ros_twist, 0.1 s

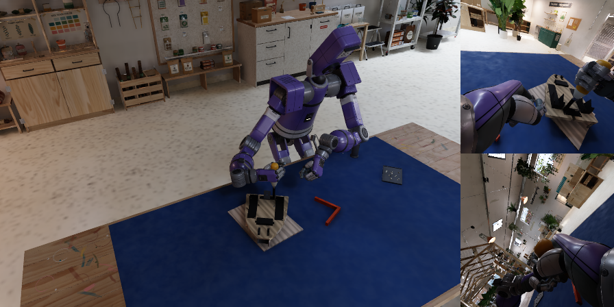R 373 -385 237, -16 98 13, 99 14 9, 0, tips 36 65 102, 20 35 72, 5 34 71, -9 31 66. L 390 -302 137, -34 -64 -68, -93 34 15, 0, tips 35 -65 102, 21 -42 64, 5 -40 64, -10 -38 58. Base. Camera 1393 -1102 1104, -77 34 -54, 43 90 -5

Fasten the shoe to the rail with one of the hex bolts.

right_twist: {linear: {x: 0.004, y: 0.001, z: -0.003}, angular: {x: 0.00, y: 0.00, z: 0.00}}
right_gripper: {position: 0.000}
right_thumb: {thumb_x: 0.000, thumb_y: 0.000, thumb_z: 0.000}
right_index: {index_x: 0.000, index_y: 0.000, index_z: 0.000}
right_middle: {middle_x: 0.000, middle_y: 0.000, middle_z: 0.000}
right_ring: {ring_x: 0.000, ring_y: 0.000, ring_z: 0.000}
left_twist: {linear: {x: 0.000, y: 0.000, z: 0.000}, angular: {x: 0.00, y: 0.00, z: 0.00}}
left_gripper: {position: 0.000}
left_thumb: {thumb_x: 0.000, thumb_y: 0.000, thumb_z: 0.000}
left_index: {index_x: 0.000, index_y: 0.000, index_z: 0.000}
left_middle: {middle_x: 0.000, middle_y: 0.000, middle_z: 0.000}
left_ring: {ring_x: 0.000, ring_y: 0.000, ring_z: 0.000}
cmd_vel: {linear: {x: 0.000, y: 0.000}, angular: {z: 0.00}}
